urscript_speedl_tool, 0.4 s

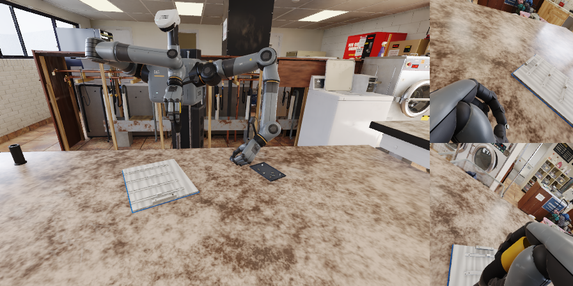R -153 226 808, 2 100 -5, -7 -5 -100, 27, tips 17 27 123, 26 70 124, 6 70 124, -14 42 56. L 85 412 811, -74 57 35, 18 -34 92, 0, tips 17 -39 107, 24 -51 109, 6 -44 70, -13 -41 62. Base. Camera 1245, 1 38 92, 100 -2 0

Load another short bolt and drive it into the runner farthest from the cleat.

speedl(in_tool([0.078, 0.033, -0.054, -0.01, -0.01, 0.38]), a=5) # right
rq_move(225) # right
set_thumb([0.000, 0.000, 0.000]) # right
set_index([0.000, 0.000, 0.000]) # right
set_middle([0.000, 0.000, 0.000]) # right
set_ring([0.000, 0.000, 0.000]) # right
speedl(in_tool([0.158, -0.053, 0.144, -0.64, 0.49, 0.11]), a=5) # left
rq_move(255) # left
set_thumb([0.000, 0.000, 0.000]) # left
set_index([0.000, 0.000, 0.000]) # left
set_middle([0.000, 0.000, 0.000]) # left
set_ring([0.000, 0.000, 0.000]) # left
set_base([0.000, 0.000, 0.000])
